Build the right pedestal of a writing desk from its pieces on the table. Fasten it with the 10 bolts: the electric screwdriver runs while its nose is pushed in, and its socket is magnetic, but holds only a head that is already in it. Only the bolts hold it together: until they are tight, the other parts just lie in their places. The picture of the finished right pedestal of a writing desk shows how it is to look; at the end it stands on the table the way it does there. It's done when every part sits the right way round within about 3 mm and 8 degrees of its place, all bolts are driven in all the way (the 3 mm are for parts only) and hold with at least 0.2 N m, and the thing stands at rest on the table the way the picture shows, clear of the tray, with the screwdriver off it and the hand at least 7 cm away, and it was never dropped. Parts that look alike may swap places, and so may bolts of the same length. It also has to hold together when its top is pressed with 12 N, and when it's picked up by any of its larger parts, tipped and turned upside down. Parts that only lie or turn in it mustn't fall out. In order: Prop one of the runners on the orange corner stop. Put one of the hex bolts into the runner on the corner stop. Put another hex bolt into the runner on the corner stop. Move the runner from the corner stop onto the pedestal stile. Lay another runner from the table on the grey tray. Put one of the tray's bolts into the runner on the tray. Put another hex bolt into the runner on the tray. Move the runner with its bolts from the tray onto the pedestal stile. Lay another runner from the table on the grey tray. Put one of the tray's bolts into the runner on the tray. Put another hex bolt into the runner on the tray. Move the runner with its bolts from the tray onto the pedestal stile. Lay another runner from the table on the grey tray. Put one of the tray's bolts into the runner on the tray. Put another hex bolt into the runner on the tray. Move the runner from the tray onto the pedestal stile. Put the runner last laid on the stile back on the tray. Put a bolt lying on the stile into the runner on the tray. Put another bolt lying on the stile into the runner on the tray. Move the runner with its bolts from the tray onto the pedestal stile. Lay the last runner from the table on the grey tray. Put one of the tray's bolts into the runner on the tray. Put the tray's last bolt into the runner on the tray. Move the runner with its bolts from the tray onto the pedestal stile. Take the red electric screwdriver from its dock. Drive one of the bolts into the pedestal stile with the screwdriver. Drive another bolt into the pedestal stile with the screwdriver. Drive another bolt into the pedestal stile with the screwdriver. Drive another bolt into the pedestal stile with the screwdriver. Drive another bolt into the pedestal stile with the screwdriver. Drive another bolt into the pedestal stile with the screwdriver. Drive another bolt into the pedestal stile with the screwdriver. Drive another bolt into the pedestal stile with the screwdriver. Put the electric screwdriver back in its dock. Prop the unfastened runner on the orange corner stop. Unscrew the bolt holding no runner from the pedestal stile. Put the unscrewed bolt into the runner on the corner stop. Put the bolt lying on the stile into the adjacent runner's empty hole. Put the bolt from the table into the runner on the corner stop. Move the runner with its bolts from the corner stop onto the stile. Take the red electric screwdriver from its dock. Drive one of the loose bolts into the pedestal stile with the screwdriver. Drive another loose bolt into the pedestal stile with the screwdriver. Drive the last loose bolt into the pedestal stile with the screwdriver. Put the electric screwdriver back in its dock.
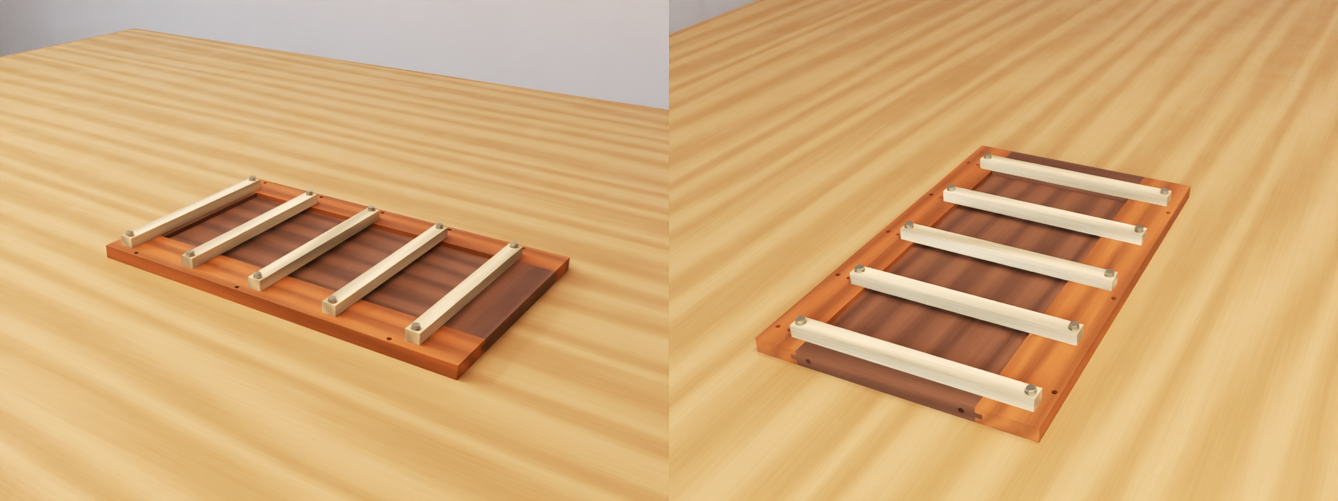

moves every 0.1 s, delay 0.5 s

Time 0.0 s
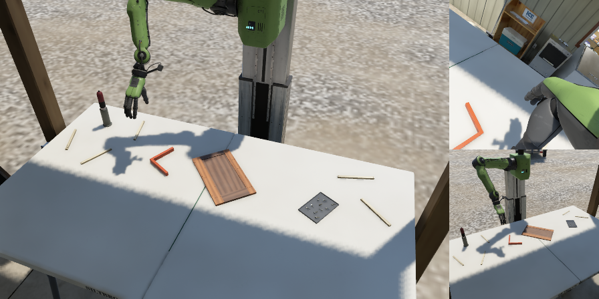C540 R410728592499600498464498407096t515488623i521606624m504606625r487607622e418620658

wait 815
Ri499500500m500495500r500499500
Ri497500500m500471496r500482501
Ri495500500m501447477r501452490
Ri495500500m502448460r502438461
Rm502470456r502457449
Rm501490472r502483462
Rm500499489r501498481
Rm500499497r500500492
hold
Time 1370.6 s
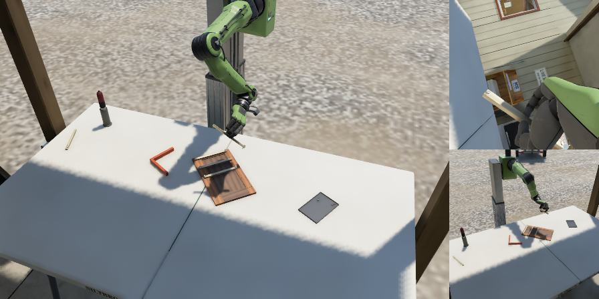C540 R505731544440563451520453414001t518535606i519556608m507544564r490542557e486652583

R500502500501500500500
R499505499502500499500
R498509498504500498500
R498513497506500498500
R498517497507499497500
R498520496508499496500
R498523497509499496500
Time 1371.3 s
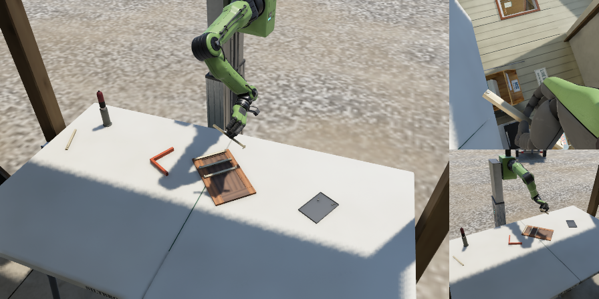C540 R505732544440563452520453414001t518535606i519556608m507544564r490542557e485653583

R498525497510498495500
R497525497510497495500
R498525497510496495500
R499525497510496495500
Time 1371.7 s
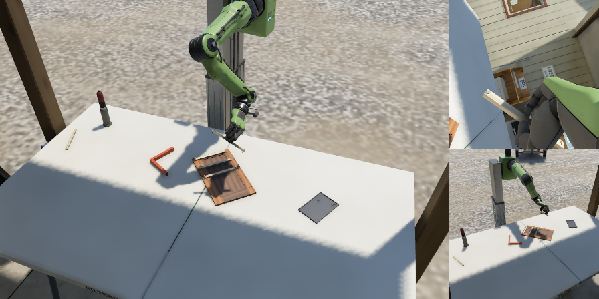C540 R504738543442568456519459411001t518535606i519556608m507544564r490542557e483655585

R499524497510495495500
R498523498509495495500
R498522498508495495500
R498521498508495494500
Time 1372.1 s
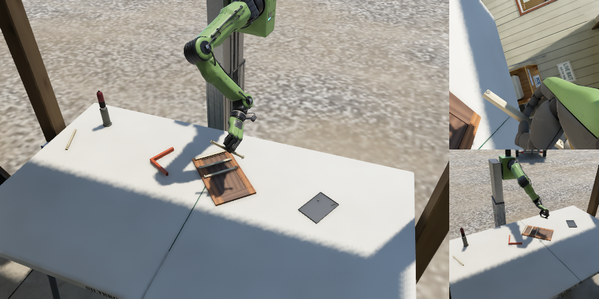C540 R503750542448579466520473406001t518535606i519556608m507544564r490542557e477660590

R499520499508494493500
R500519499507494493500
R500519499507495492500
R499519499506496491500
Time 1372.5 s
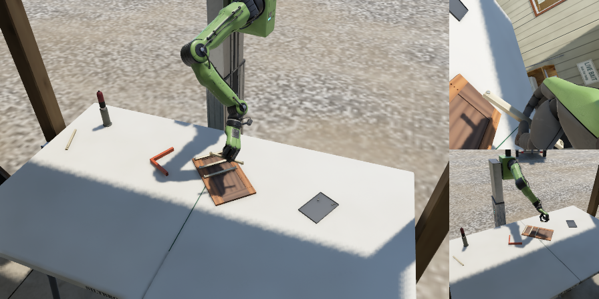C540 R503761541456586475525485404001t518535606i519556608m507544564r490542557e473665594

R499518499505496491500
R500518499505497491500
R500518499504498490500
R499518499503499489500
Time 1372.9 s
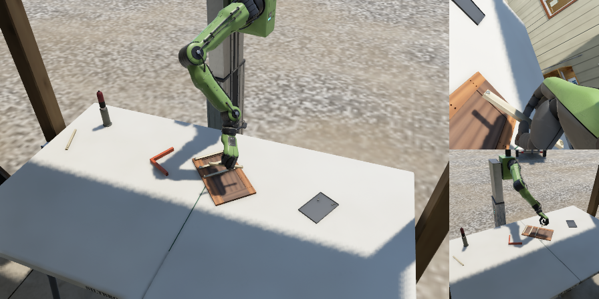C540 R503771541467592482532493406001t518535606i519556608m507544564r490542557e470669597

R499518500503500489500
R500517500502500491500
R500516500501500492500
R500513500500500493500
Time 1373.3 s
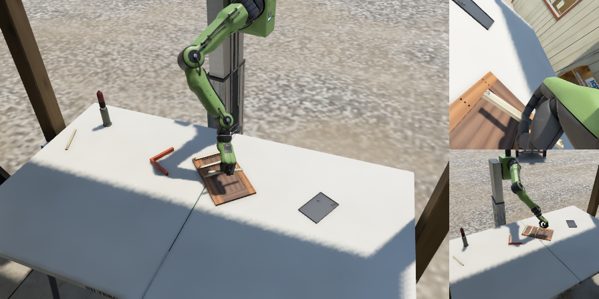C540 R503779541480597488536496407001t518535606i519556608m507544564r490542557e468676603

R500511500500501495500
R500507500500501497500
hold
hold
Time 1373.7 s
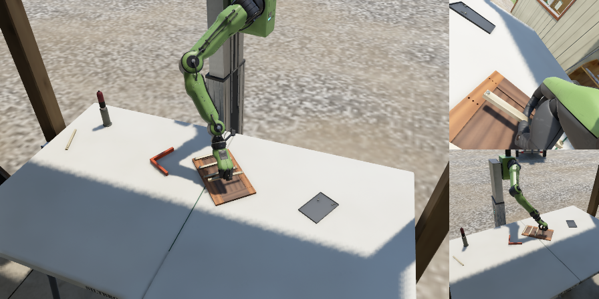C540 R503787541495600492536494407001t518535606i519556608m507544564r490542557e469685608

hold
R500500500
hold
hold
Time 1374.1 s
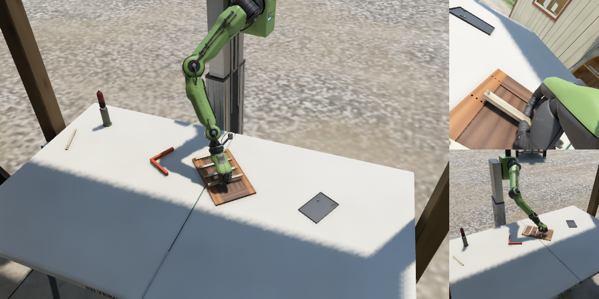C540 R503791541502600492535492407001t518535606i519556608m507544564r490542557e470689610

hold
hold
hold
hold
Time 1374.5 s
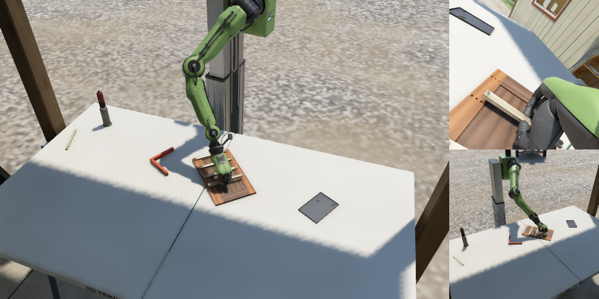C540 R503791541502600492535492407001t518535606i519556608m507544564r490542557e470689610

hold
hold
hold
hold
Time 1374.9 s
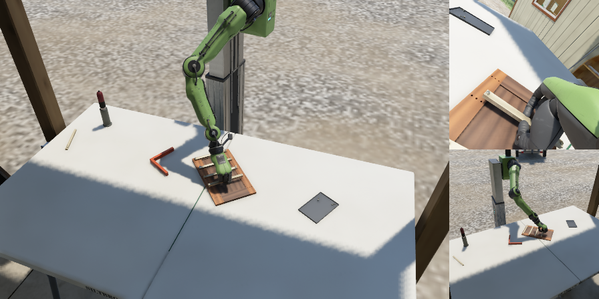C540 R503791541502600492535492407001t518535606i519556608m507544564r490542557e470689610

hold
hold
hold
hold
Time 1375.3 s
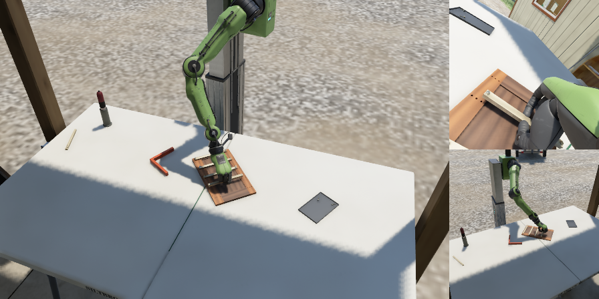C540 R503791541502600492535492407001t518535606i519556608m507544564r490542557e470689610

hold
hold
hold
hold
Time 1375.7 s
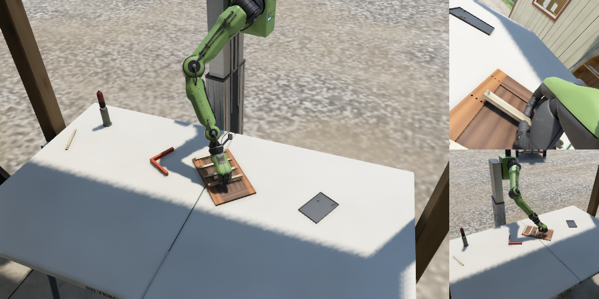C540 R503791541502600492535492407001t518535606i519556608m507544564r490542557e470689610

R501502501500499501500
R502504502499499501500
R501504502
R501504501
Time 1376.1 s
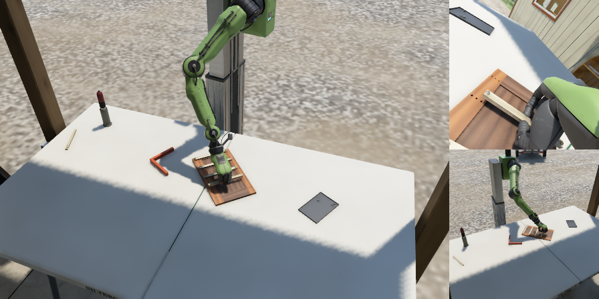C540 R503791541502600492535492407001t518535606i519556608m507544564r490542557e470689610

R501504500
R500504500
hold
Rt500504498i501496498
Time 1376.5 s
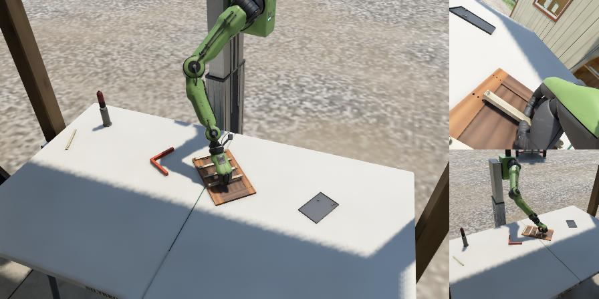C540 R503792542501600492535492407001t518535606i519556608m507544564r490542557e470691611

hold
R500500500
hold
hold
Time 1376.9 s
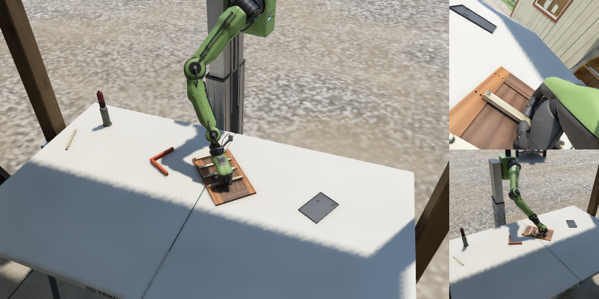C540 R503794542501600491535491407000t518535606i519555608m507544564r490542557e471693612

hold
hold
hold
hold
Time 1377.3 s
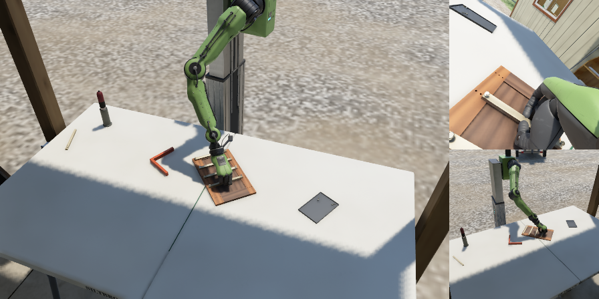C540 R503794542501600491535491407000t518535606i519555608m507544564r490542557e471693612

hold
hold
hold
hold
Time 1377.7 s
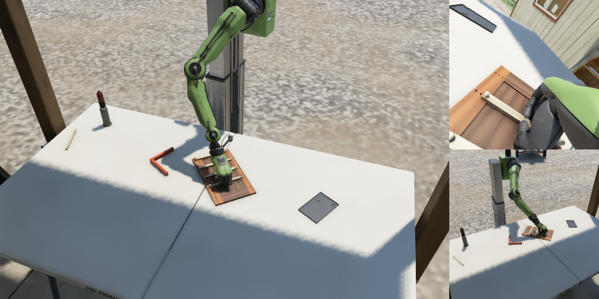C540 R503794542501600491535491407000t518535606i519555608m507544564r490542557e471693612

hold
hold
hold
hold
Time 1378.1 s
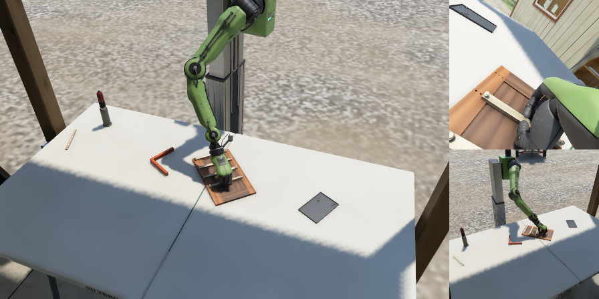C540 R503794542501600491535491407000t518535606i519555608m507544564r490542557e471693612

hold
hold
hold
Ri500496498
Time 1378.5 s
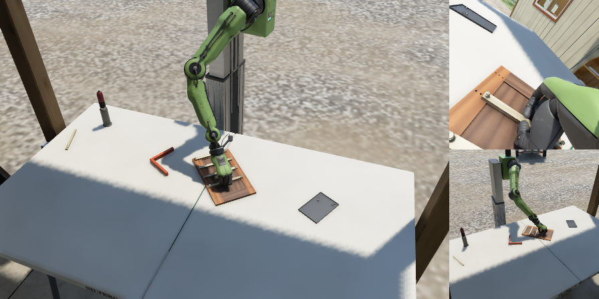C540 R503794542501600491535491407000t518535606i519555608m507544564r490542557e471693612

hold
Rt500502499i500498499
Rt500501500i500499500
Rt500499500i500501500
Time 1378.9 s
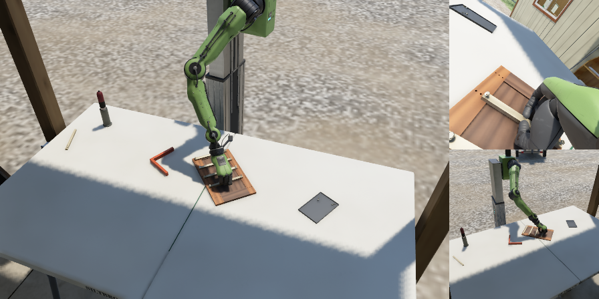C540 R503794542501600491535491407000t518535606i519555608m507544564r490542557e471693612

Rt500497500i500504500m500500501
Rt500496501i500505500
Rt500498500i499505500m500499503r500499502
Rt500501500m500499505r500499505
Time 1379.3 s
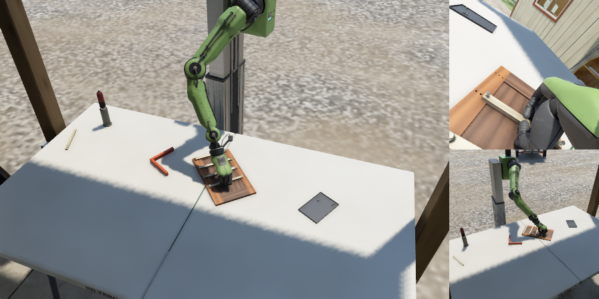C540 R503794542501600491536491407000t517535606i519555608m507544564r490542557e471693612

Rm500500506r500499506
Rt500499500i500502500m500500506r500499505
Ri500502500r500499504
Ri500502500
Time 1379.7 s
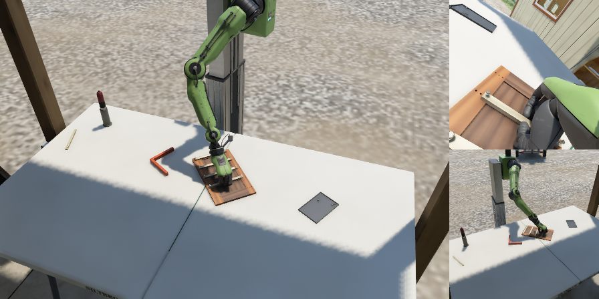C540 R503794542501600491535491407005t517531607i519559608m507544565r490542558e471693612

hold
R501498500
R501496500m499500501
R500492500500500501500
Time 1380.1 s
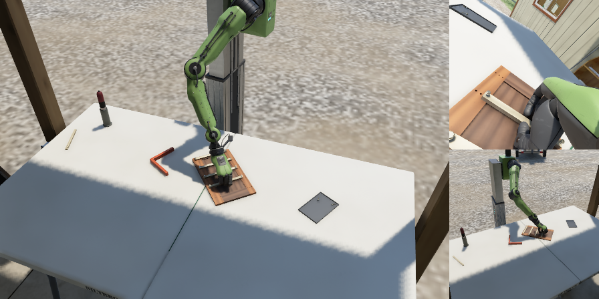C540 R503794542501600491535491407006t517532606i518562608m507543572r490541564e471693612

R499486500501500501500
R499479500502500501500
R499472501504500502500
R500473502504500502500
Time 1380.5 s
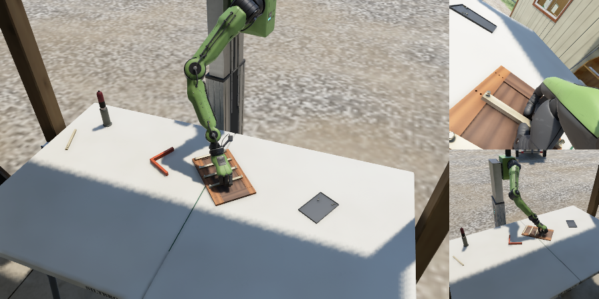C540 R503794542501600491535491407008t517531606i518563608m507543573r490540566e471693612

R501485502
hold
hold
hold
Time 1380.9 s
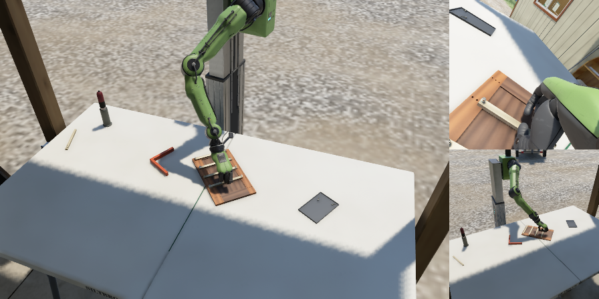C540 R503786542499600494536494407008t517531606i518563608m506543574r490540566e468680605

hold
hold
hold
hold
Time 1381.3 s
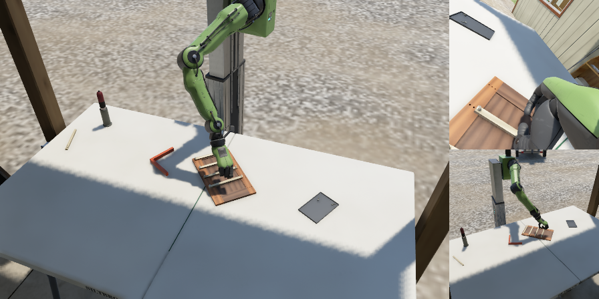C540 R503781542497600497535498407008t517531606i518563608m506543574r490540566e468674602

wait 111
R502500501
R508500504500500499500
R517499508500500497500
R526499511500500496500
R533497514500500495500
R539494517501500494500
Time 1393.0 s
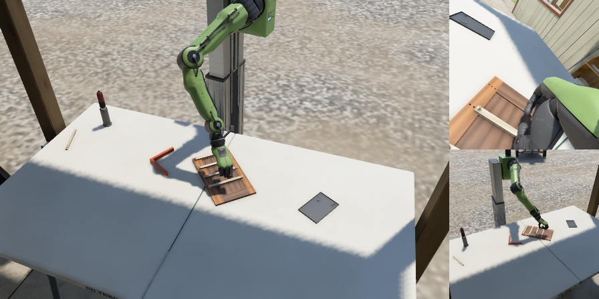C540 R503781542498600497536498407008t517531606i518563608m506543574r490540566e468675602

R542492519501499493500
R542492520501499493500
R541490521500499493500
R540489521500499494500
